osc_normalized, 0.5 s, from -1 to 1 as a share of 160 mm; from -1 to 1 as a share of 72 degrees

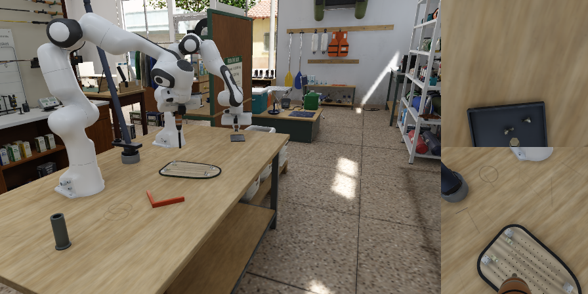R 350 -21 304, -42 38 -82, 68 74 -1, 33. L 414 567 78, 6 -15 -99, -94 -33 -1, 2. Camera 1134 -1220 605, -40 86 -32, 91 42 -2

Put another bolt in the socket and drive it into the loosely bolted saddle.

[0.439, 0.287, 0.284, 0.001, 0.001, 0.003, 0.43, 0.108, -0.710, 0.201, -0.251, -0.062, -0.117, 0.90]
